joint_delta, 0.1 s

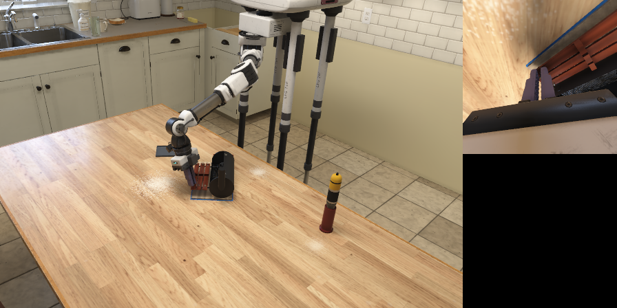R joints -46 95 121 56 84 74 63, 835 306 57, -8 28 -96, -95 -30 0, 6. Torso joints 664. Base. Camera 1571 1299 891, -60 -63 -50, -74 67 4

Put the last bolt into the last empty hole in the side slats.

R515502513495512509487497 B500500500
